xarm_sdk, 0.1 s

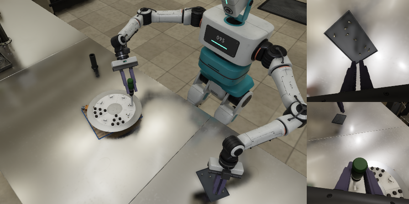R 596 -159 193, 22 67 -71, 95 -31 0, 30. L 594 444 57, 25 18 -95, -64 76 -2, 10. Base. Camera 1029 515 1025, -43 -49 -76, -77 64 1
right.set_servo_cartesian([596.0, -159.0, 193.3, 179.8, -44.8, 72.4])
right.set_gripper_position(200)
left.set_servo_cartesian([594.2, 443.9, 57.1, -178.7, 18.0, -139.4])
left.set_gripper_position(64)
base.move(0.0, 0.0, 0.0)

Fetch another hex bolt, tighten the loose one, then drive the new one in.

right.set_servo_cartesian([595.9, -159.1, 194.0, 179.7, -44.8, 72.4])
right.set_gripper_position(2)
left.set_servo_cartesian([593.2, 453.4, 42.0, -180.1, 19.8, -140.9])
left.set_gripper_position(65)
base.move(0.0, 0.1, 0.0)
